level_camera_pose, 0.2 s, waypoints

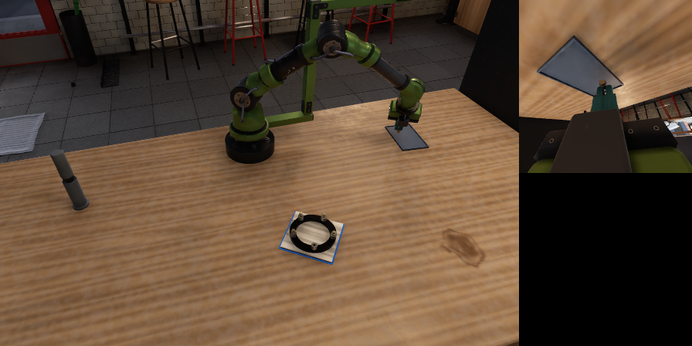R 472 731 1101, 14 87 48, -96 0 28, 4. Camera 782, -1 65 76, 100 2 0
R618683525514587548404500528004

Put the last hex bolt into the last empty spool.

R612680517514586548403500526000
